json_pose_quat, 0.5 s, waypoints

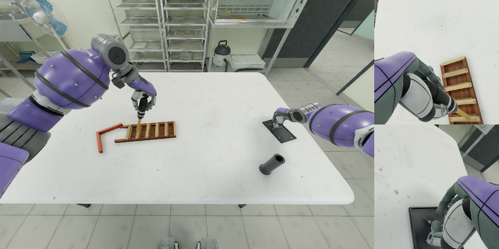R 615 -481 782, 4 -1 -100, 95 -32 4, 5, tips 17 33 106, 18 61 108, 6 44 74, -10 40 66. L 546 180 963, -3 38 -93, -48 81 35, 22, tips 15 -25 125, 24 -62 125, 6 -61 126, -10 -43 56. Base. Head 0 50. Camera 164 0 1308, 64 0 -77, 0 -100 0
{"right": {"position": [0.615, -0.481, 0.782], "rotation": [0.016, 0.813, 0.582, 0.012], "gripper": 0.005, "thumb": [0.017, 0.033, 0.106], "index": [0.018, 0.061, 0.108], "middle": [0.006, 0.044, 0.074], "ring": [-0.010, 0.040, 0.066]}, "left": {"position": [0.546, 0.180, 0.963], "rotation": [0.032, -0.244, 0.950, 0.191], "gripper": 0.022, "thumb": [0.015, -0.025, 0.125], "index": [0.024, -0.062, 0.125], "middle": [0.006, -0.061, 0.126], "ring": [-0.010, -0.043, 0.056]}, "base": [0.000, 0.000, 0.000], "head": [0.000, 0.873]}

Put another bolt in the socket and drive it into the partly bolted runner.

{"right": {"position": [0.619, -0.473, 0.759], "rotation": [0.014, 0.836, 0.548, 0.009]}, "left": {"position": [0.502, 0.096, 1.008], "rotation": [0.042, -0.251, 0.967, 0.007], "gripper": 0.007, "thumb": [0.016, -0.047, 0.118], "index": [0.022, -0.052, 0.122], "middle": [0.006, -0.050, 0.120]}}
